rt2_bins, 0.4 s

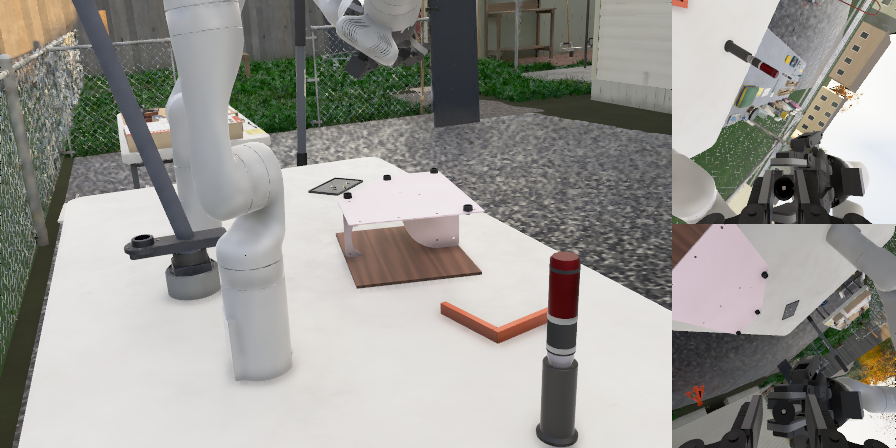R 320 -219 430, 25 86 -45, -68 49 55, 34. L 339 -174 425, -15 -96 -24, 48 -28 83, 16. Camera -79 -1207 510, 28 91 -32, 95 -31 -6

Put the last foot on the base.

0 127 126 128 128 128 128 158 128 129 128 128 128 128 255
